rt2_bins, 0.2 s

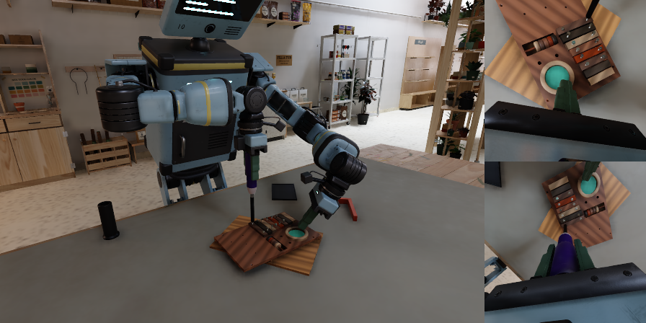R 423 -28 195, 1 0 -100, 98 -20 1, 34. L 533 73 44, -34 -41 -85, -76 64 0, 0. Base. Camera 1022 -445 472, -80 51 -31, 55 83 -3

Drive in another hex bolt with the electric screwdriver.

0 128 128 128 128 128 128 208 128 128 128 128 128 128 255 128 128 128
